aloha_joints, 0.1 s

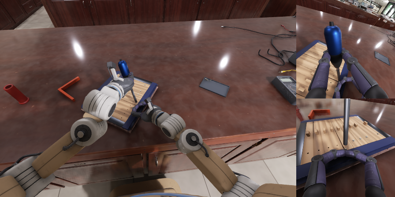R joints 7 0 -30 97 -4 -35 94, 490 -12 32, 77 49 -41, 54 -84 0, 0, tips 0 -7 131, 0 3 130. L joints 34 6 -57 107 26 -59 125, 532 -4 190, 87 -37 -32, -26 -90 34, 20, tips 0 -8 150, 0 -45 156. Torso joints 441. Base. Head -8 50. Camera 102 -11 545, 63 -9 -77, -14 -99 0
[0.597, 0.102, -0.987, 1.863, 0.462, -1.034, 2.183, 0.16, 0.000, -0.008, 0.150, 0.000, -0.045, 0.156, 0.122, 0.002, -0.522, 1.689, -0.074, -0.602, 1.635, 0.00, 0.000, -0.007, 0.131, 0.000, 0.003, 0.130, 0.441, 0.000, 0.000, 0.000, -0.139, 0.874]

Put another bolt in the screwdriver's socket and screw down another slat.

[0.598, 0.102, -0.988, 1.864, 0.464, -1.036, 2.181, 0.04, 0.002, -0.059, 0.105, -0.002, 0.026, 0.139, 0.122, 0.002, -0.522, 1.687, -0.073, -0.600, 1.635, 0.00, 0.000, -0.003, 0.128, 0.000, -0.002, 0.127, 0.441, 0.000, 0.000, 0.000, -0.138, 0.874]
